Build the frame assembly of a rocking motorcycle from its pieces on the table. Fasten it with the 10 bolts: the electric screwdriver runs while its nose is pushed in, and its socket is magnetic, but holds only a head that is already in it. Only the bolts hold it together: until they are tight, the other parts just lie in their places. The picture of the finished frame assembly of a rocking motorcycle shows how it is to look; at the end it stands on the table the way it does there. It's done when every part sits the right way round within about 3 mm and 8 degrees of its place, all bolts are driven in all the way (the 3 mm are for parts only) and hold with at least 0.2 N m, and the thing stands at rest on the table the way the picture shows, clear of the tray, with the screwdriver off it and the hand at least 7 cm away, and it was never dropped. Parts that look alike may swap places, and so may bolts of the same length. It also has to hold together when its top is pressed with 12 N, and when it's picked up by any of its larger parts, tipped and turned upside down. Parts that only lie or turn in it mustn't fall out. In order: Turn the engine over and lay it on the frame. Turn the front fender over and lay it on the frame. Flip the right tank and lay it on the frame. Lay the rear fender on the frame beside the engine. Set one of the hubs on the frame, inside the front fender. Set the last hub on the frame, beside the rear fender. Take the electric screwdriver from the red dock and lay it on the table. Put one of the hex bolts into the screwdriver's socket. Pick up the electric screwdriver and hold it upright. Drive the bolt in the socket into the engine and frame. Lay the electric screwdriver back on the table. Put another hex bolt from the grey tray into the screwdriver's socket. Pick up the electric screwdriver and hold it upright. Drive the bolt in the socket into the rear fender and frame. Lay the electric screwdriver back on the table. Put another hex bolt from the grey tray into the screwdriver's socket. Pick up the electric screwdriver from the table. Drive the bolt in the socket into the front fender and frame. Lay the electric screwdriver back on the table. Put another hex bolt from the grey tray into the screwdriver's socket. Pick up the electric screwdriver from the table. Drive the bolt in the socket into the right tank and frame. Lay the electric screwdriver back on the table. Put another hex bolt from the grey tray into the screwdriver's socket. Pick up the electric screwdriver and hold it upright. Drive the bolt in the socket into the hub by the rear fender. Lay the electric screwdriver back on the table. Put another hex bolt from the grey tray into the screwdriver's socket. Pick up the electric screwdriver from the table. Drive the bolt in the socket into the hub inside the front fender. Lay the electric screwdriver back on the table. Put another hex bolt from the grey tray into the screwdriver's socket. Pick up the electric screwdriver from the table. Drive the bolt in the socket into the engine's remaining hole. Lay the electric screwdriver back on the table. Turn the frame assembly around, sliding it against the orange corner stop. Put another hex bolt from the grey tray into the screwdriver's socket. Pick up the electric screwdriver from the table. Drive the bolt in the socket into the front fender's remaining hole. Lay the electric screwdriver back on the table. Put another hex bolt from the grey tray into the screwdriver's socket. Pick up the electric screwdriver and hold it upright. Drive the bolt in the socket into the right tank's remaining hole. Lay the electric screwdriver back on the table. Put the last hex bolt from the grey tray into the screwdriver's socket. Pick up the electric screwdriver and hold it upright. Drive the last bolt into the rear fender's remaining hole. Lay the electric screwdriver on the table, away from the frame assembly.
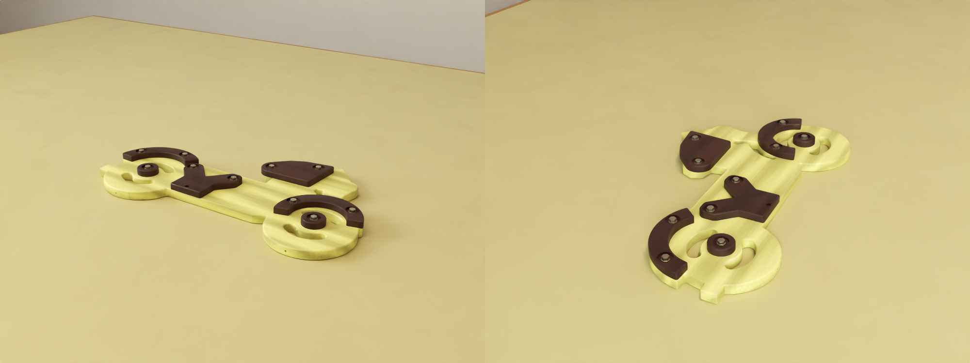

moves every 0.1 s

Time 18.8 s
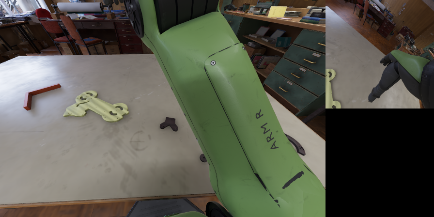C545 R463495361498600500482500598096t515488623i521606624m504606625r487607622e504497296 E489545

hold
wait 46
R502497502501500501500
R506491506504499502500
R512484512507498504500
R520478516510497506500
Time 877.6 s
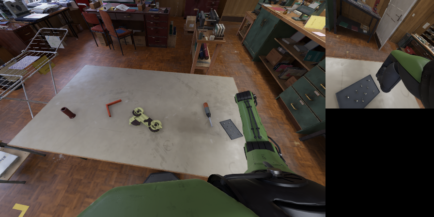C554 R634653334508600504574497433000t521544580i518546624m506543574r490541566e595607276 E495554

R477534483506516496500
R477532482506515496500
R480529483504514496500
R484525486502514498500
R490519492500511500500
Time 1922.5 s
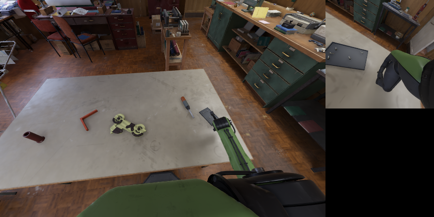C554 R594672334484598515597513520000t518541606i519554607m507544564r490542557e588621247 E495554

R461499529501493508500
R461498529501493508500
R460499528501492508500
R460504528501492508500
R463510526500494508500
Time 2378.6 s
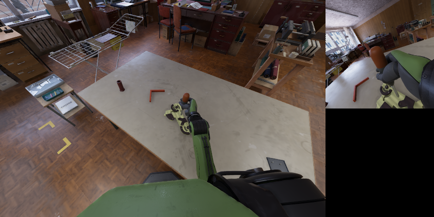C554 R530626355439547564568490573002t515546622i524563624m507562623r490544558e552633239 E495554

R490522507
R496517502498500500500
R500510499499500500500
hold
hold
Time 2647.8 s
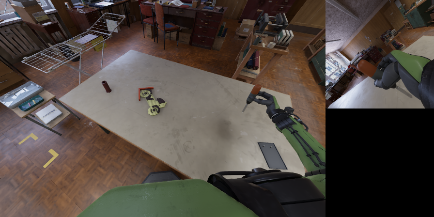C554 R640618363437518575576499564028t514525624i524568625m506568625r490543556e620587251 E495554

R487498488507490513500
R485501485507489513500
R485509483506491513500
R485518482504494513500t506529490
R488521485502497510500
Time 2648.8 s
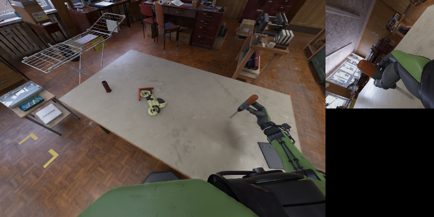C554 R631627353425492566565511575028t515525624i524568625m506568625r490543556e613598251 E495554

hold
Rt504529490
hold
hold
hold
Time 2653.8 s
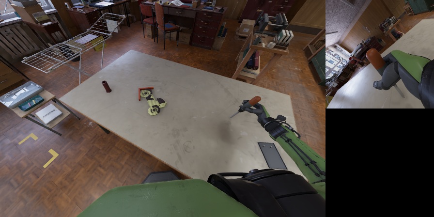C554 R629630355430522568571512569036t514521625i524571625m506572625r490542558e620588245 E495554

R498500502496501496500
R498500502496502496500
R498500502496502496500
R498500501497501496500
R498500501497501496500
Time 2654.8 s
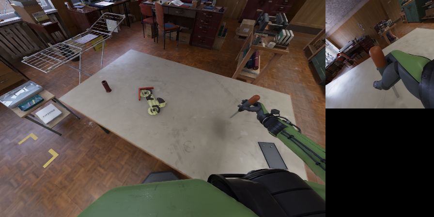C554 R628631357439540568577509563036t514521625i524571625m506572625r490542558e624581244 E495554

hold
hold
Rt501505500m500496500r500498508
Rt501506500m500495500
Rm500495500
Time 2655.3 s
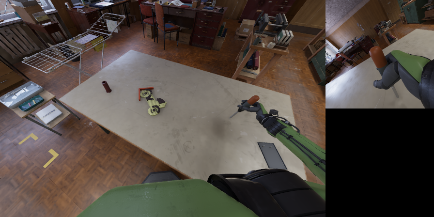C554 R628631357440540569577509563033t515523625i524571625m506570625r490540562e623581244 E495554

Rt500505500m500495500
Rt500505500m500499500
hold
Rt500504500
Rt500504500
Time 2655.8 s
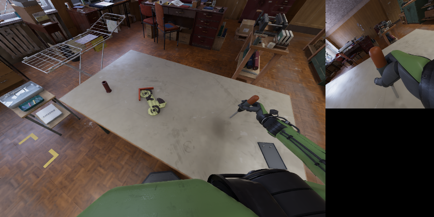C554 R628631357440540569577509563024t515531625i524571625m506568626r490540566e623581244 E495554

Rt500504500
Rt500504500
Rt500504500
Rt500504500
Rt499504500
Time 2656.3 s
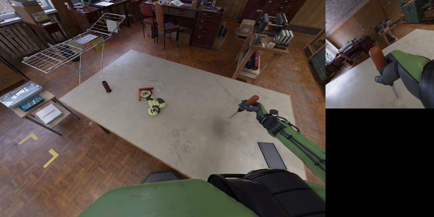C554 R628631357440540569577509563018t516537625i524571625m506568626r490540566e623581244 E495554

Rt499504500
Rt500504500
Rt500502499i500498500m500498499
Rt501510496i500494499m500493498r500501499
Rt502519491i499489498m500488496r500500497
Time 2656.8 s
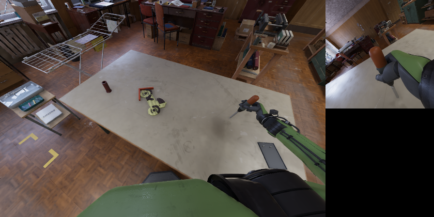C554 R628631357440540569577509563011t515542624i524570625m506566625r490540565e623581244 E495554

Rt503525487i498486496m499486494
R500497500500499500500m499487494r500500497
R500493500500497500500r500500497
R500489500500495500500i500493498r500500497
R500488499499495500500r500500497
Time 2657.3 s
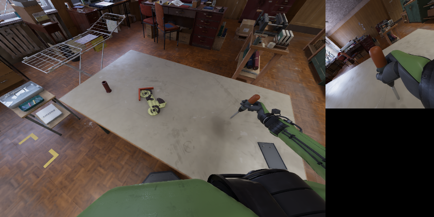C554 R627630356438540567576509565003t516546622i522564623m506563624r490541561e624579244 E495554

R500492499t501521490i500493499
R499496500500498500500r500501497
hold
R500499500500500499500
Rr500501498
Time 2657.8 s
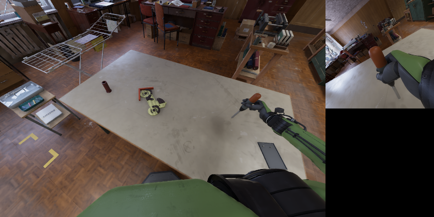C554 R627627356435540564573510568003t516546622i523565624m506562624r490543559e625576245 E495554

hold
Rr500500498
hold
hold
hold
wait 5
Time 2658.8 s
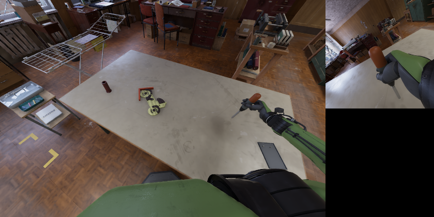C554 R628627356435540564573509568003t515546622i523565624m506562624r490544557e625576245 E495554

hold
hold
hold
Rt501521490
hold
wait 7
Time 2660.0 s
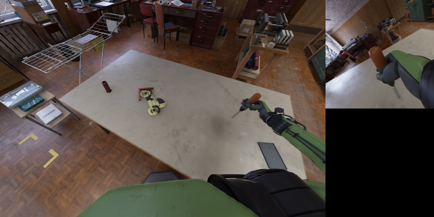C554 R628627356435540564573509568003t515545622i523564624m506562624r490544557e625576245 E495554

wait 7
Rt500521490
hold
hold
hold
Rm500489495
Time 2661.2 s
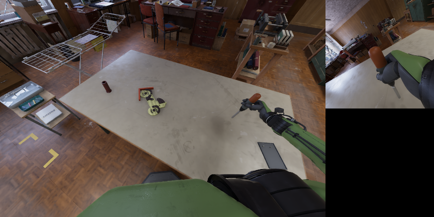C554 R628627356435540564573509568003t515545622i523564624m506562624r490544557e625576245 E495554

Rt501520490
hold
Rt501521490
hold
hold
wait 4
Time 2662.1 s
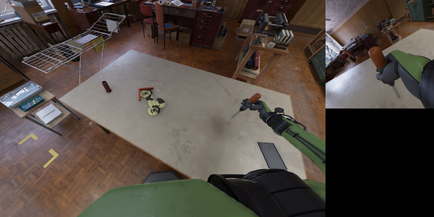C554 R628627356435540564573509568003t515545622i523564624m507562624r490544557e625576245 E495554

hold
hold
hold
hold
hold
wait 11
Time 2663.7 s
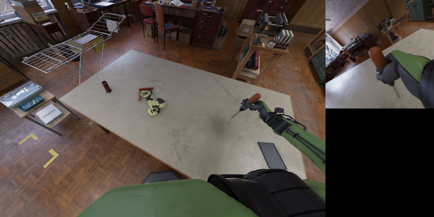C554 R628627356435540564573509568003t515545622i523564624m507562624r490544557e625576245 E495554

hold
Rt502521490
hold
hold
hold
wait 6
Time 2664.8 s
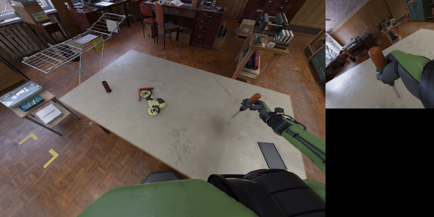C554 R628627356435540564573509568003t515545622i523564624m507562624r490544557e625576245 E495554

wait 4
R496494501500498499500m499489495
R491486504499495497500
R482482505499491495500
R471483505500489493500
R460488504501489491500
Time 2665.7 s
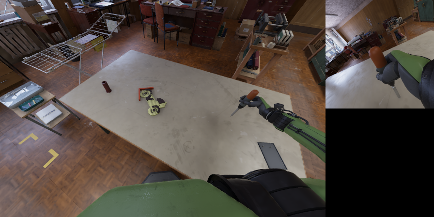C554 R620622358431545557566505575003t515545622i523564624m507562624r490544557e627570247 E495554

R452494504503491490500
R449498502505493491500t502520491
R448499501507496492500
R448499500508500493500
R447500499508502495500
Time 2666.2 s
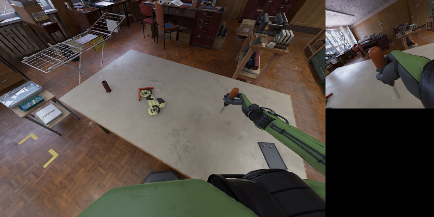C554 R597620358432550554557490581003t515545622i523564624m507561624r490544557e624578244 E495554

R448500499508504498500t502521490i500494498
R449500502508506501500
R450498504507506503500
R450498505505506505500i499495499
R450495506503506505500
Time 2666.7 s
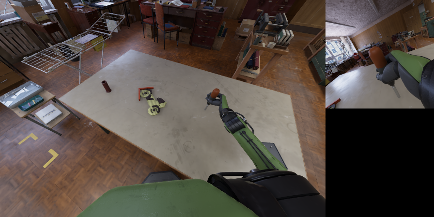C554 R568620360439541567566480572002t515545622i524563623m507561624r490544557e603610241 E495554

R450492507501505504500
R450488506500503502500
R452485504499501501500
R458483502
R465484500499499500500
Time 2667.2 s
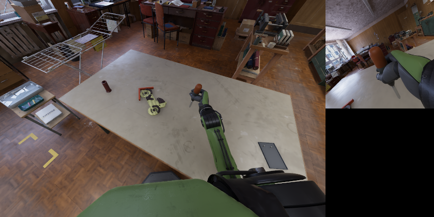C554 R544614363441538571571483568002t515545622i523563623m507561624r490544557e570629247 E495554

R475489499499499500500
R487495498499499500500
hold
R500499499
Rm499489494
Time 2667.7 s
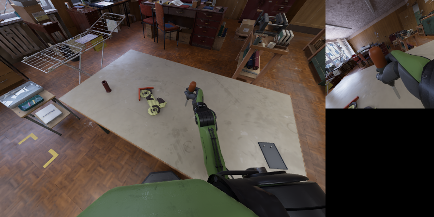C554 R537611363440539570570484569002t515545622i523563623m507561624r490544557e561631249 E495554

hold
hold
B500500502
R496500500 B500500512
R485500502500498499500 B500500529
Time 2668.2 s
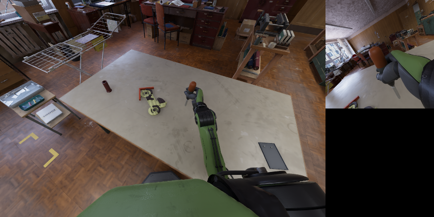C554 R536611363440539570570484569002t515545622i523563623m507561624r490544557e560631249 E495554

R470499506500497499500 B500500547
R462498507500496499500i500495499 B500500559
R465498506499496499500 B500500562
R479498502 B500500557
R498499499500500500500 B500500545
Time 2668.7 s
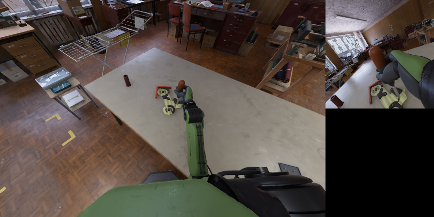C554 R522611366437540566566483573002t515545622i524563623m507561624r490544557e542632252 E495554

R516499496501502500500 B500500528
R530499494501503500500
R537499492500504501500
R532499493
R519499495500502500500
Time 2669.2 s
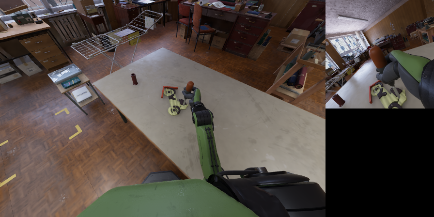C554 R535611364440539570570484570002t515545622i524563623m507561624r490544557e558632249 E495554

R508499498
hold
hold
R500499500
hold
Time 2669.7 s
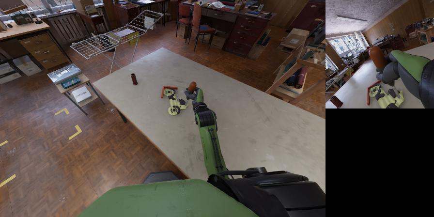C554 R537611363440539570570484569002t515545622i524563623m507561624r490544557e561631249 E495554

hold
hold
hold
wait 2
R494504502498500500500t502520491
R487512505495500500500
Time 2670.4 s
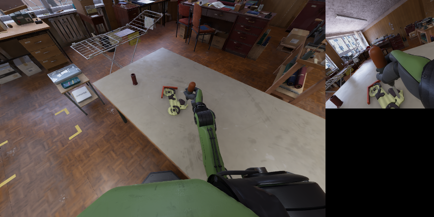C554 R535613364440540569570485569002t515545622i524563623m507561624r490544557e560632249 E495554

R479518508493499499500
R474521508492498499500
R479521506494498499500
R490519503497499500500
R498513500
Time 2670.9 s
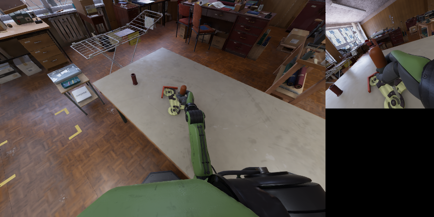C554 R527624367439547563568492572002t515545622i524563623m507561624r490544557e547633251 E495554

R501505499499500500500
hold
hold
Rm498488494
hold
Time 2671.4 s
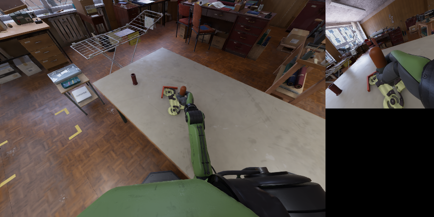C554 R527624367439547563568492572002t515545622i524563623m506561624r490544557e547633251 E495554

hold
Rm500489494
hold
hold
hold
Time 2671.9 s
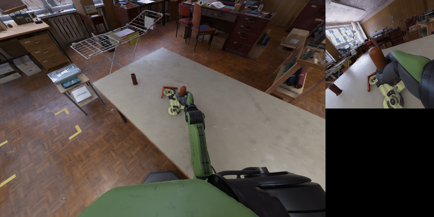C554 R527624367439547563568492572002t515545622i524563623m506561624r490544557e547633251 E495554

hold
hold
hold
hold
hold
hold
hold
hold
hold
Rm499488494
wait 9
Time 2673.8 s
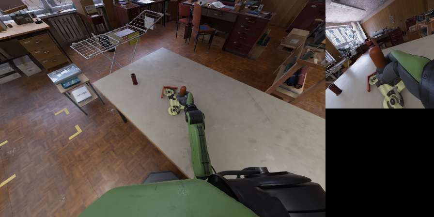C554 R527624367439547563568492572002t515545622i524563623m506561624r490544557e547633251 E495554

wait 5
Rt501520491
hold
hold
R500500499
R501503499
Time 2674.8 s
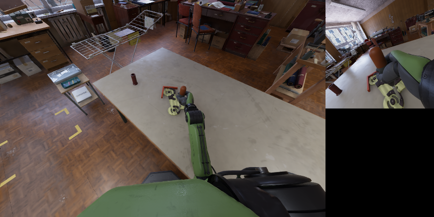C554 R527624367439547563568492572002t515545622i524563623m506561624r490544557e547633251 E495554

R503506500
R503505500
hold
hold
hold
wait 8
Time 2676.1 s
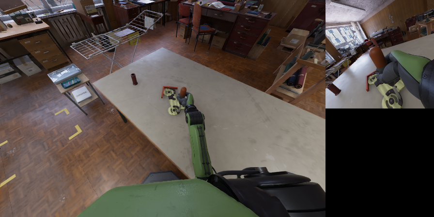C554 R528626367439547563569492572002t515545622i524563623m506561624r490544557e548633250 E495554

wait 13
Ri500496500
hold
hold
Ri499494499
Ri499493498
hold
hold
Ri499495499
hold
hold
hold
R500500499
R500502499
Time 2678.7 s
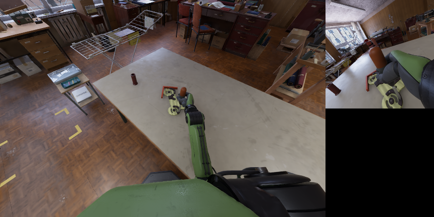C554 R528627367439547563569492572003t515545622i523564624m506561624r490544557e548633250 E495554

hold
R500501500
hold
hold
hold
hold
hold
hold
hold
Rt500520491
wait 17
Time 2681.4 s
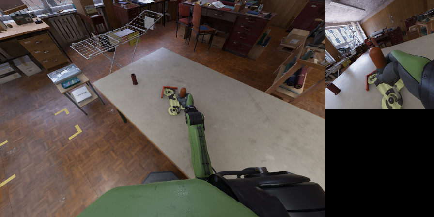C554 R528627367439547563569492572003t515545622i523564624m506561624r490544557e548633250 E495554

R501502499
R501505499
R500507499t501520491
R500507500
R500508500
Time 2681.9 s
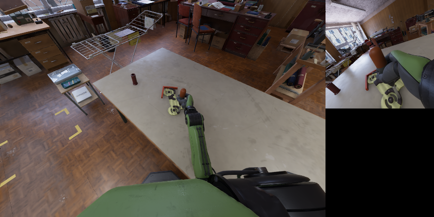C554 R528629367439547564568491572003t515545622i523564624m506561624r490544557e548633250 E495554

R500508500
hold
R500507500
R500508500
hold
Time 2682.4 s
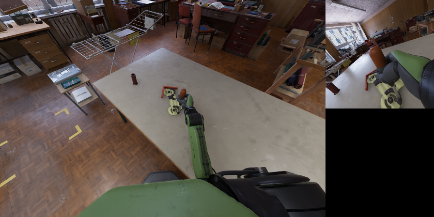C554 R528630367439547564568491572003t516545622i523564624m506561624r490543556e548633250 E495554

Rt500519491
R499508500r500500499
R499509500t499519491
Ri500494498
hold
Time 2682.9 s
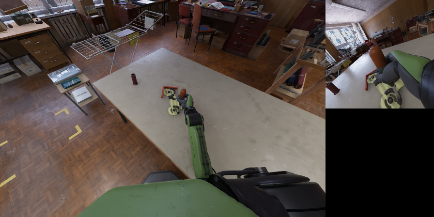C554 R528630367439547564568491572002t516545622i524564623m506561624r490544556e548633250 E495554

Ri500494499
Ri500495499
hold
Ri499495499
hold
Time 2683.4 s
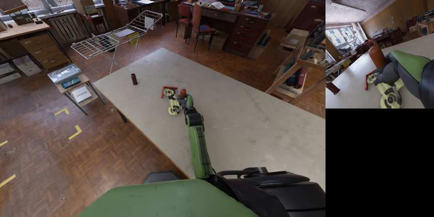C554 R528630367439547564568491572002t516545622i524564623m506561624r490544556e548633250 E495554

R500509499
hold
hold
hold
Rt498519491
